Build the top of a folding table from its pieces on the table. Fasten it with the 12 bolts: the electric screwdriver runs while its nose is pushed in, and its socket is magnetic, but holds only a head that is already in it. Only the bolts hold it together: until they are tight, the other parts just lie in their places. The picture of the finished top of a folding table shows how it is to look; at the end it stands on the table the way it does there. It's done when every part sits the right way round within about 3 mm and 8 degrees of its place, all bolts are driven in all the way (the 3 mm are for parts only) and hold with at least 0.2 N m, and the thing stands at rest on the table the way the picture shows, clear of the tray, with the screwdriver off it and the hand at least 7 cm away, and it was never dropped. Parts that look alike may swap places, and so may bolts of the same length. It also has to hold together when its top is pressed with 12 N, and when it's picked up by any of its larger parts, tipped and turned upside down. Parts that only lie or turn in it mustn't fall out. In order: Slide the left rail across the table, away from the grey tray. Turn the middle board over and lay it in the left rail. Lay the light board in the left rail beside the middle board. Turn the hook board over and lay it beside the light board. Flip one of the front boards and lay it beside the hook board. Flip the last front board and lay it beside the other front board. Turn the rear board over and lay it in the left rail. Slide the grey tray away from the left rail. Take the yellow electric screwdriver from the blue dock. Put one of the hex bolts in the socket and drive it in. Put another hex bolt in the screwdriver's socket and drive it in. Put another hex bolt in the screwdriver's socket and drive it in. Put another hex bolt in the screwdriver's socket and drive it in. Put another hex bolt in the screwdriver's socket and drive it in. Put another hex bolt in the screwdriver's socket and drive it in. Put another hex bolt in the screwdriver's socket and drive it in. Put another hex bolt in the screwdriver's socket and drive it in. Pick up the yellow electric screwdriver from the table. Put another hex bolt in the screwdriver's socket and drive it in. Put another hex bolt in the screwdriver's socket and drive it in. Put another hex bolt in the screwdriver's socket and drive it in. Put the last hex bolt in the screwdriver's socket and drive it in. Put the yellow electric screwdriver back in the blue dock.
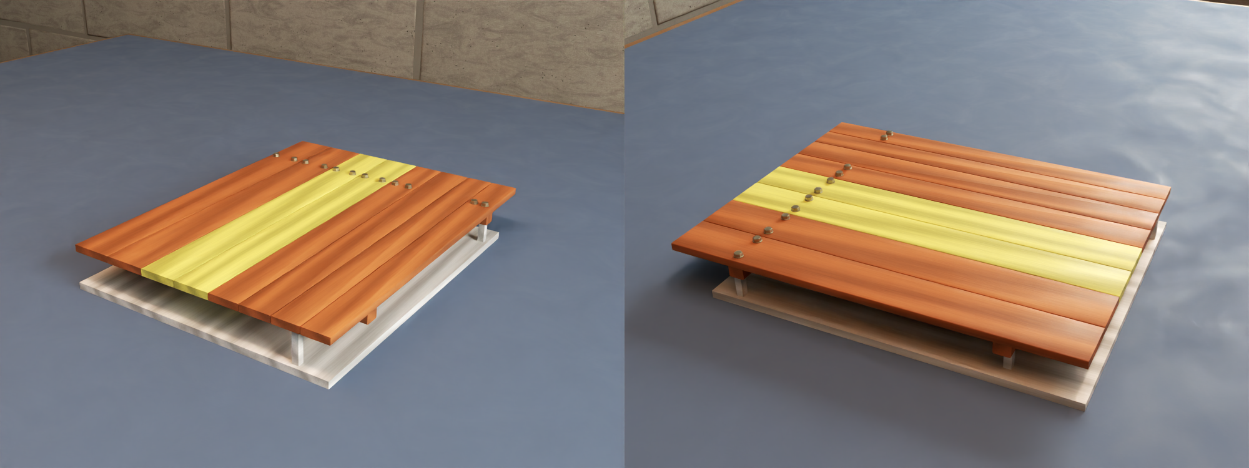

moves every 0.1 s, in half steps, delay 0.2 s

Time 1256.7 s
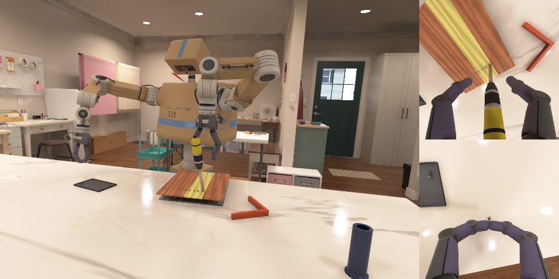C510 R350583546495600492413499548000t500493630i500507630e351488600 L493551476501600501578500437063t500540646i500460647e548472486

L512496503500498500500 B501498494
L508496503 B500499496
L504498504
hold
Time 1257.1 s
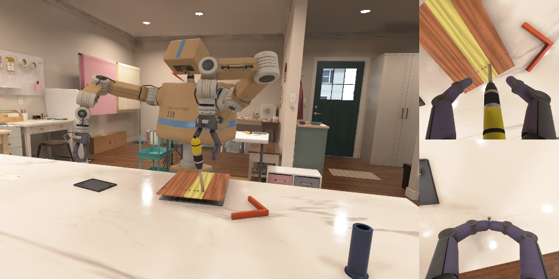C510 R348583549494600492414499550000t500493630i500507630e350488603 L493551476501600501578500437063t500540646i500460647e548472485

hold
hold
L500496502
hold
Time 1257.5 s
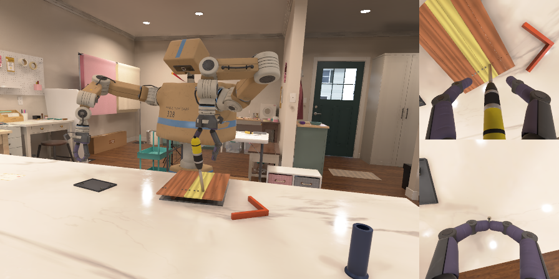C510 R348583550494600492414499551000t500493630i500507630e350488603 L493551476501600501577500437063t500540646i500460647e548473485

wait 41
Ri500493495
hold
hold
Ri500494495
hold
hold
Ri500494496
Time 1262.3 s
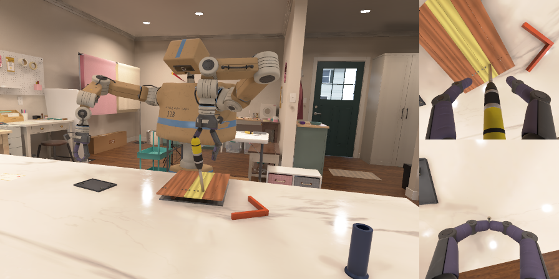C510 R348583550494600492414499551000t500493630i500507630e350488603 L493551476501600501577500437063t500540646i500460647e548472485

hold
hold
hold
hold
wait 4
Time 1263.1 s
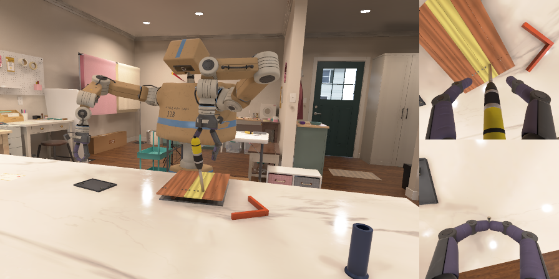C510 R348583550494600492414499551000t500493630i500507630e350488603 L493551476501600501577500437063t500540646i500460647e548472485

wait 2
L500496500
L498496498502500498500
L496496496506500496500e478486500
L491496493508500495500
L491494489508500493500e464482501
L491494485510500493500
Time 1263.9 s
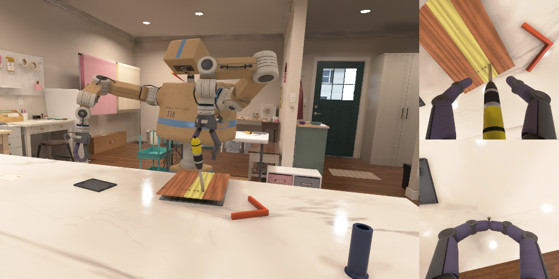C510 R348582550494600492414499551000t500493630i500507630e350488603 L493551476502600503577500437063t500540646i500460647e546471485

L489494483511500491500e450484500
L489496485511500491500
L489496485509500491500e442490502
L489496485510500493500
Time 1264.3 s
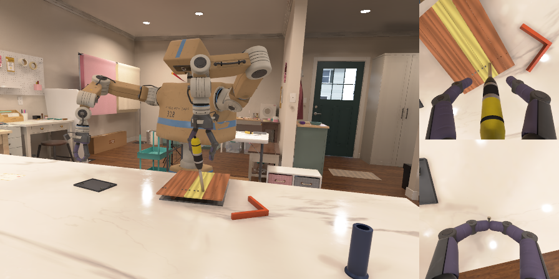C510 R348582550494600492414499551000t500493630i500507630e350488603 L490550472508599511577501437063t500540646i500460647e537468485

L489496487510500493500e440494504
L489498489510500493500t500496500i500504500
L491500491506500496500t500495500i500505500
L496502494504500496500t500495500i500505500
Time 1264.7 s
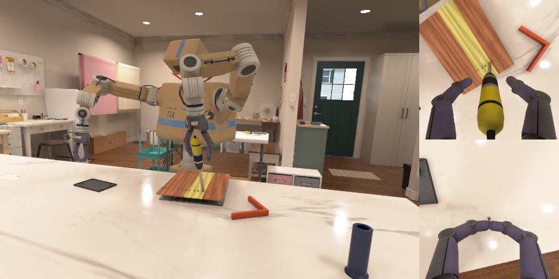C510 R348582550494600492414499551000t500493630i500507630e350488604 L488550469514597519578502437063t500540646i500460647e526466486

L500504498t500495500i500505500
L502508502t500499500i500502500
L504508504500500500500t500492498i500511498
L504504506t500486497i500520495
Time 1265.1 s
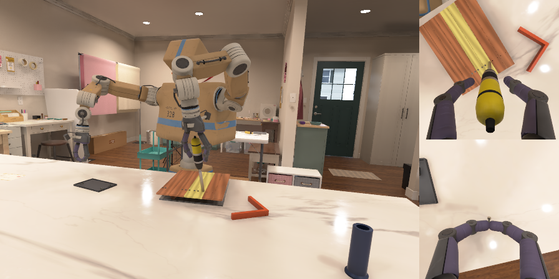C510 R348583550494600492414499551000t500493630i500507630e350488603 L486551467517596523578502437053t500535646i500465647e520467486

L502500504t500485496i500521494
Lt500504501i500494501
Lt500508502i500488503
Lt500509502i500487503
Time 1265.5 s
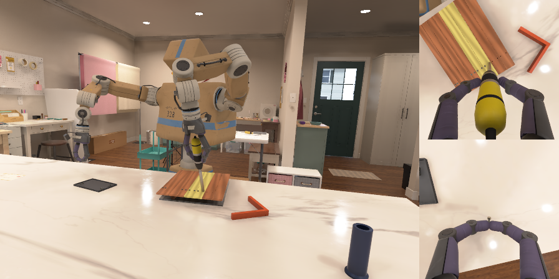C510 R348583550494600492414499551000t500493630i500507630e350488604 L487553467517596523577502437028t500524644i500479644e520468485

Lt500504501i500494501
Lt500501500i500499500
Lt500499500i500501500
hold
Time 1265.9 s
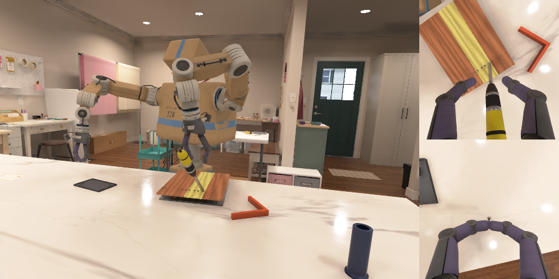C510 R348583550494600492414499551000t500493630i500507630e350488604 L486553467517596523577502437048t500532646i500468647e520468485

Li500501500
hold
hold
hold
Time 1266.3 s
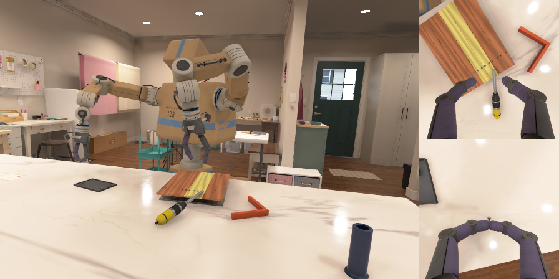C510 R348583550494600492414499551000t500493630i500507630e350488604 L486553467517596523577502437047t500532646i500468647e520468485

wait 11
L502500504
hold
L500500504
L500500502498500498500
L500502502
hold
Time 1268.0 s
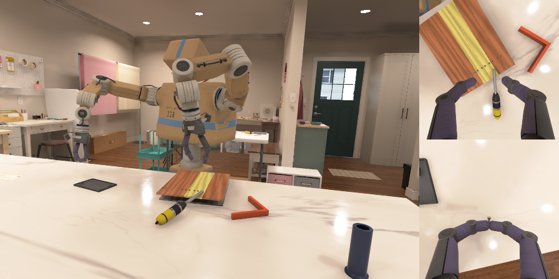C510 R348583550494600492414499551000t500493630i500507630e350488604 L486553467517596523578502437047t500532646i500468647e520468485

hold
L502498504
hold
hold
hold
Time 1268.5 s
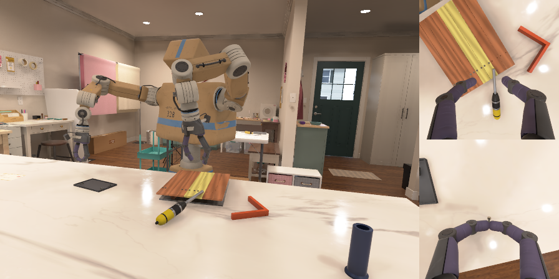C510 R348583550494600492414499551000t500493630i500507630e350488604 L486554467518596522577500437047t500532646i500468647e520468485

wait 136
L502496504
R508498495 L500488506
R515496489 L499480512498500502500
R526496478 L496474528492498507500
R536498467500498500500 L494472549487496509500e549476508
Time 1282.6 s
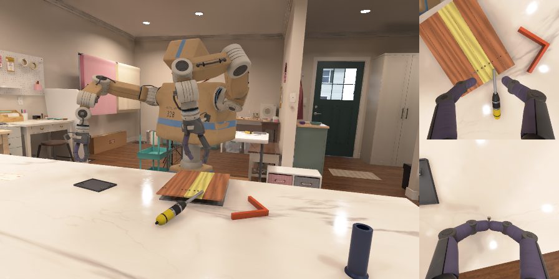C510 R349583549494600492414499551000t500493630i500507630e350488603 L486552468517596522578500437047t500532646i500468647e520468485

R547498458 L489474567481494513500
R553498452 L486478577477494518500
R554498450498498500500 L487486571479496518500
R552498450 L488492555485496513500
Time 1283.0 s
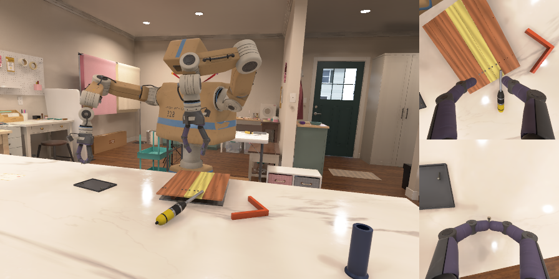C510 R357583541494600493413499550000t500493630i500507630e354488596 L484547478509599511579499439047t500532646i500468647e530463487

R554498448500498500500 L493496535492496507500
R554498450500498500500 L495496516
R553500452
R551504452498498500500
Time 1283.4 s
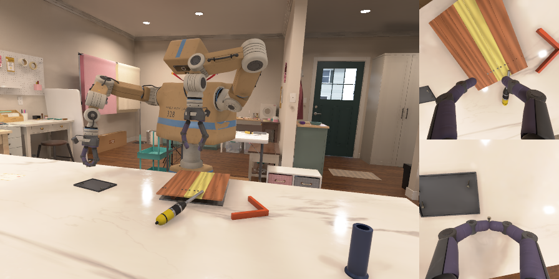C510 R368583530495600493413499549000t500493630i500507630e361490585 L481546488501600500581499441047t500532646i500468647e537462488

R549514454
R543524461498498500500
R534530467
R524532476
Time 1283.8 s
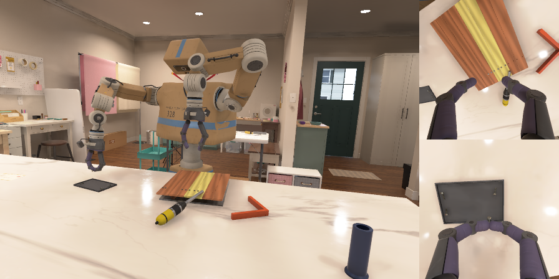C510 R378585521495600492412499548000t500493630i500507630e371492575 L481546488501600501581499441047t500532646i500468647e537462488

R513528485 L500498504
R508524493498498500500
R502520500
R500516502i500496497
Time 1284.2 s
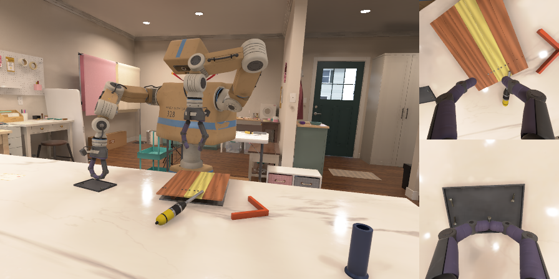C510 R383592514495600492412499547000t500493630i500507630e379498569 L481546488501600501581499441047t500532646i500468647e537462488

R500510504t500501500i500499499
R500506504500500500500t500499500i500501500
R500502504t500496500i500503500
Ri500504500
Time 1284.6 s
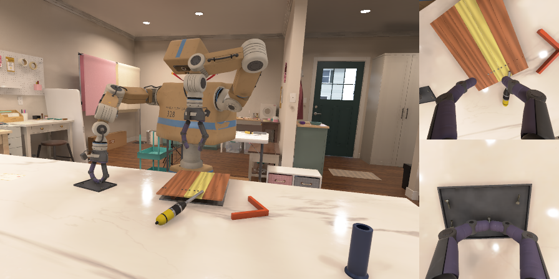C510 R384596514495600492412499547000t500493630i500507630e380501569 L481546488501600501581499441047t500532646i500468647e537462488

R500494504
R500490504
R500480502t500499500
R500470502
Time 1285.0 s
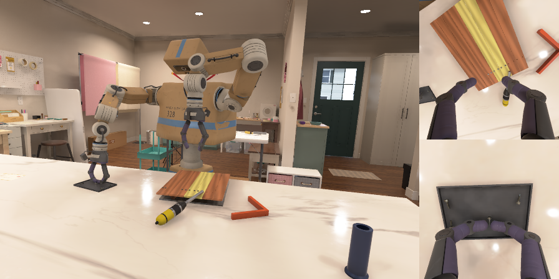C510 R384596514495600492412499547004t500489630i500510630e380502568 L481546488501600501581500441047t500532646i500468647e537462488

R500458504t500499500
R500452504
R500456504
R500462504
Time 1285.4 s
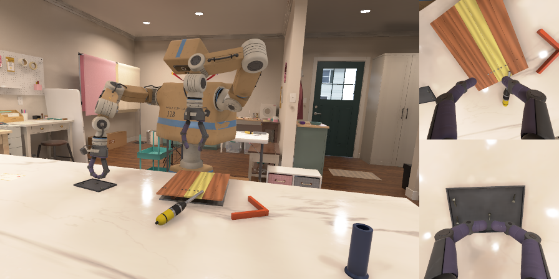C510 R384589514495600491412499547006t500489630i500511630e379498569 L481546488501600501581499441047t500532646i500468647e537462488

R498472504
R498480504
R500490504
hold
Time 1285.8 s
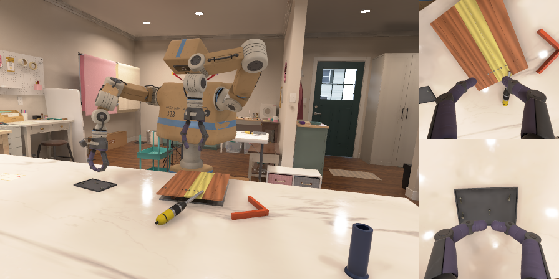C510 R384583514495600492412499547006t500488630i500511630e379493570 L481546488501600501581500441047t500532646i500468647e537462488

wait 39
Rt500496500i500504500
R493496511500504500500t500484500i500516500
R481494519502510500500t500481500i500519500
R466492535504518498500
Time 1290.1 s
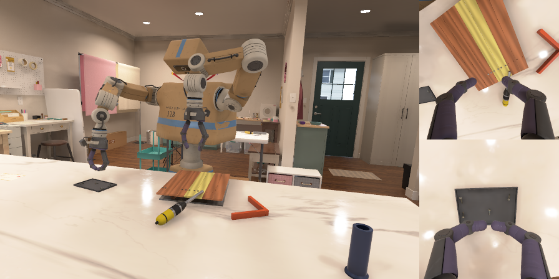C510 R384582514495600492412499547007t500488630i500511630e379492570 L481546488501600501581499441047t500532646i500468647e537462488

R450490550506526496500
R433488565506534494500i500504500
R421486574508540493500
R419486576508540493500
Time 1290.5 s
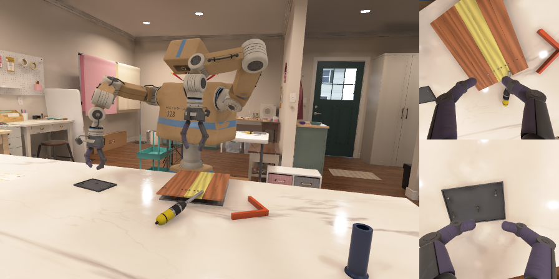C510 R377580520496600495418499557044t500469630i500529630e373491574 L481546488501600501581500441047t500532646i500468647e537462488

R417486576507542491500
R417486576507542491500
R415486577507542491500
R417486576505542492500
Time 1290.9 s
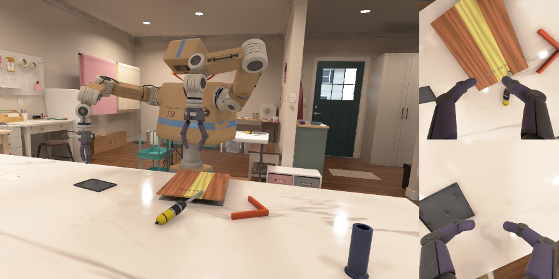C510 R362578533499600499435500576046t500468630i500531630e360490586 L481546488501600501581500441047t500532646i500468647e537462488

R419486576505542492500e479492538
R421486574503540492500
R421484570503540492500
R434486561503534492500
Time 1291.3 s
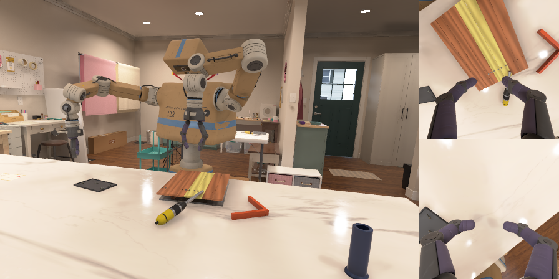C510 R341575549508600503466500594046t500468630i500531630e353489597 L481546488501600501581499441047t500532646i500468647e537462488

R450490550502528494500
R468494532500518498500
R485496519500508500500
R495498508502504500500
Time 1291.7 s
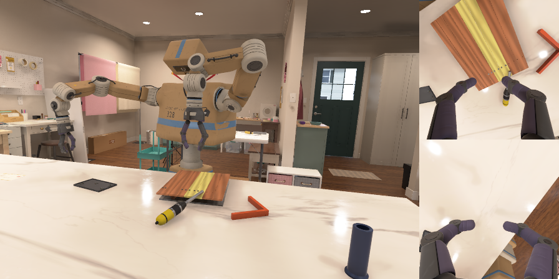C510 R326573561515599501492500600046t500468630i500531630e350490602 L481546488501600501581499441047t500532646i500468647e537462488

R500498504
hold
hold
hold
